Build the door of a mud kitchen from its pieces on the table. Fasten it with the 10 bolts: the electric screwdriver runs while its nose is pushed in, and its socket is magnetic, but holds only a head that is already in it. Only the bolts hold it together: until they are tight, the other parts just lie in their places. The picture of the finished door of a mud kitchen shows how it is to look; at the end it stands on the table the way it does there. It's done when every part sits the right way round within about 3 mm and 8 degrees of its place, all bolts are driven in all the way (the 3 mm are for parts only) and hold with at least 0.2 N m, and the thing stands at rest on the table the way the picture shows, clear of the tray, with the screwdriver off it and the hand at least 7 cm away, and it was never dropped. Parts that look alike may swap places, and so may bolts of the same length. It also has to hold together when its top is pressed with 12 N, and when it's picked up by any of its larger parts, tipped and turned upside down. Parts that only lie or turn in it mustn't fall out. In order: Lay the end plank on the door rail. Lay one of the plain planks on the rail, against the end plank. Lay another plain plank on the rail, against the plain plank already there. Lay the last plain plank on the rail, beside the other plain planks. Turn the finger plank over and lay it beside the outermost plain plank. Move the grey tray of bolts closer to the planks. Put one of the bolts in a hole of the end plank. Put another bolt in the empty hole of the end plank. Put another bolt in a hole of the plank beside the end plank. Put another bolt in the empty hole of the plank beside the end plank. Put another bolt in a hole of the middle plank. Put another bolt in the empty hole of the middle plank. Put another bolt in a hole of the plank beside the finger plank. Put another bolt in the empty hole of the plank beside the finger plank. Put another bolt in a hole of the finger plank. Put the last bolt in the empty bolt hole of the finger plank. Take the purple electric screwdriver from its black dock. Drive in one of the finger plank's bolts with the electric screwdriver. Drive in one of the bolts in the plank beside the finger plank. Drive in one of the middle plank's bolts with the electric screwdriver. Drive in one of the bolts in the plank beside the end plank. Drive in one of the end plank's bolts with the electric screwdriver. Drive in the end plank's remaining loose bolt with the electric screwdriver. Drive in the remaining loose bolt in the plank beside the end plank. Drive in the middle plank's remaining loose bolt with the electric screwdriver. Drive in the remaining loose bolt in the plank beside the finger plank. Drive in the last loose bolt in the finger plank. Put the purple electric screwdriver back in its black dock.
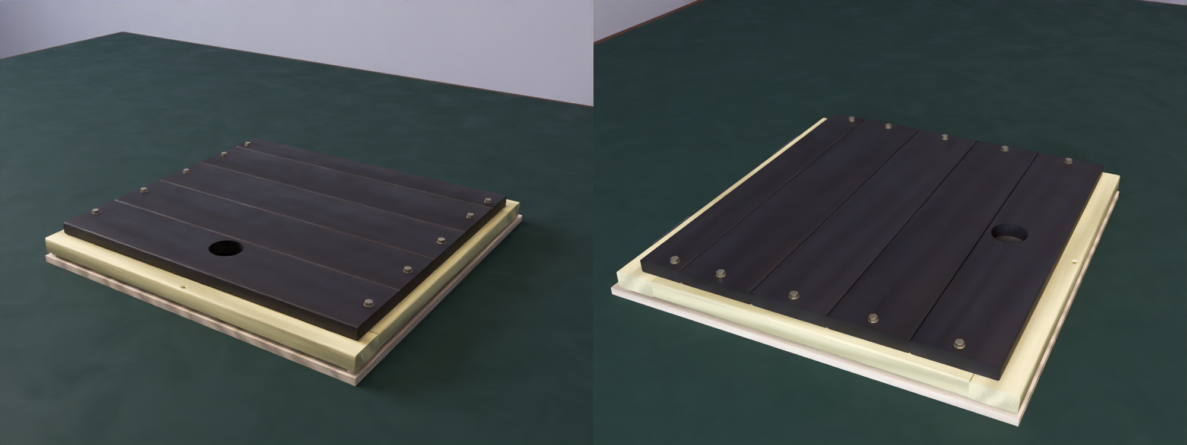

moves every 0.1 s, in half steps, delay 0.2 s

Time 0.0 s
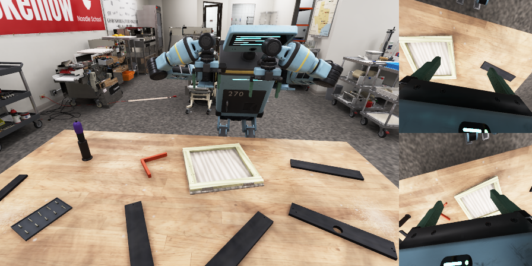C528 R508574505500600500600500492110e444555528 L575578483500600500600500492110e646552487

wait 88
R496500501500502500500
R487502500498508501500e491496514
R476504501498516501500e482490529
R461506502497526502500e471490544
R444510502494538502500e464488562
R430514503492548503500e461490577
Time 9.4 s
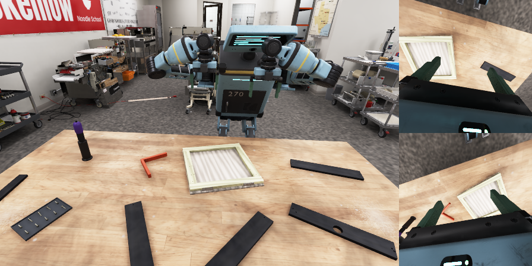C528 R504574505499600499599501483110e442554531 L575577483500600500600500492110e646552487

R420514503491556504500
R414518502491560504500
R411520502490560503487
R410522503490560503500
R410522503488562501460
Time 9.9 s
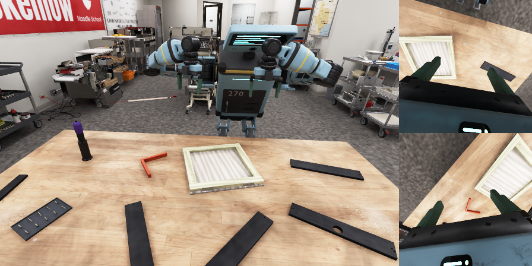C528 R484579506494600493579500438110e432555550 L575578483500600500600500492110e646552487

R410522503487562502467
R410526503486560501500
R410526503484560499500
R410528503484560499500
R408528501484560499500
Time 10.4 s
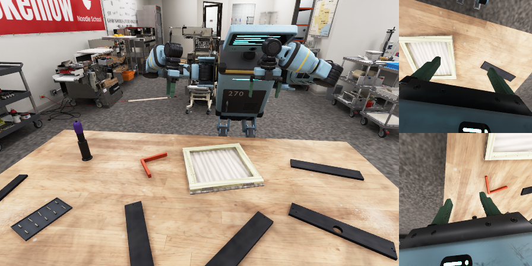C528 R459585506488598486532491406064e426563569 L575578483500600500600500492110e646552487

R410528500483560498500
R410528500482560496500e503522548
R410530500482560496500
R411530502481558494500
R411530502478558494500e506514541
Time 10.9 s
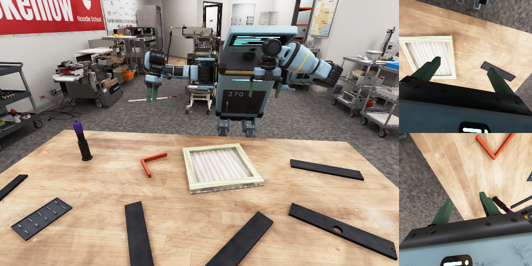C528 R434593507481596481476476406064e426568585 L575578483500600500600500492110e646553487

R412534503478558494500 Le503496500
R412536503478558494500e506514528
R412536503477558492500 Le501496502
R410540503477556490500
R410534500476556491500
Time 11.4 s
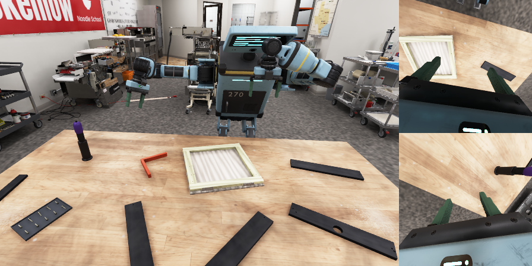C528 R410603508475593475429464439064e427571596 L575578483500600500600500492110e646552487

R411540502474556489500
R410542500474556489500e501510502
R410542500473554488500
R410544500473554488500
R410542500470554487500
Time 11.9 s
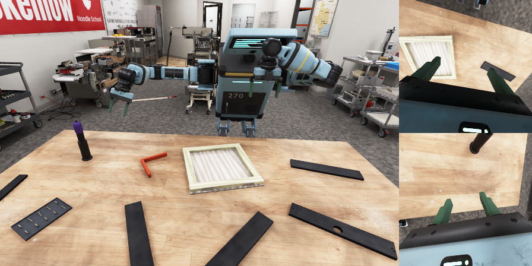C528 R385613508469590469407465493064e428573598 L575578483500600500600500492110e646553487

R413546501470554487500
R414546499472552486500
R418548497472550486500
R423544498473544488500e495494456
R437536500477536490500
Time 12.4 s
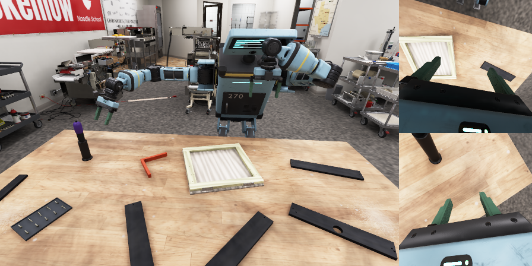C528 R361625509463585463413483547064e427574593 L575578483500600500600500492110e646553487

R453528498483528490500
R470522497488518494500e499494468
R482510496493510498500
R492504499
R500502500500502500500
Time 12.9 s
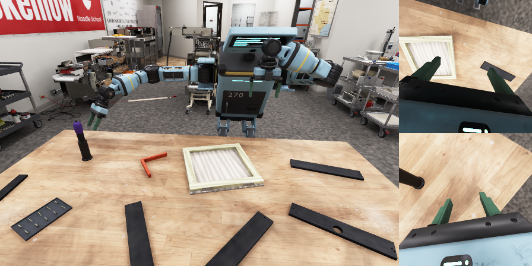C528 R347633509460582459429500570064e426573582 L575577483500600500600500492110e646552487

hold
R500500500
hold
B500497502
B499493505
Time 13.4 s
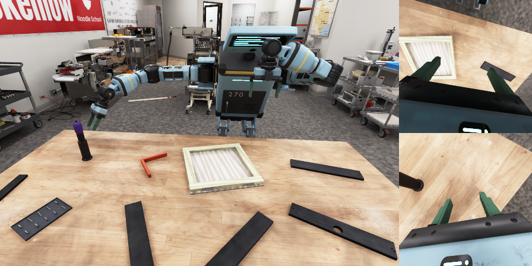C528 R347633509459582460430500571064e426572581 L575578483500600500600500492110e646552487

B498487509
B497482513
B497477516
B497473518
B496470521
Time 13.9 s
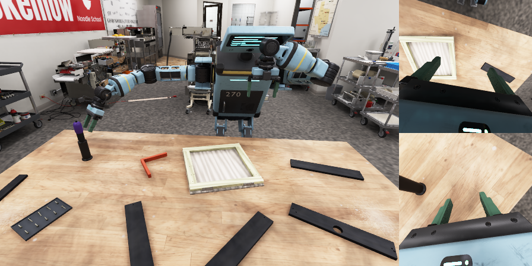C528 R343633503460582458428500569064e421573579 L572578485500600500600500495110e644552490

B496468523
B496465525
B495464525
B495463526
B496464525
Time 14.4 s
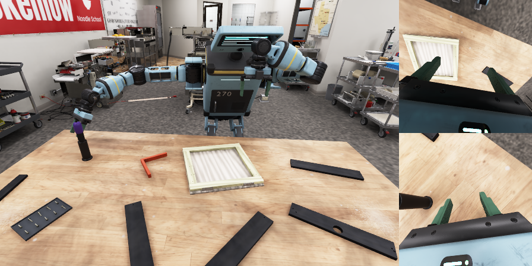C528 R334633487464582455422500563064e406573569 L564578488500600500600500503110e635552499

B496465525
B496467523
B496470521
B496473519
B497477517
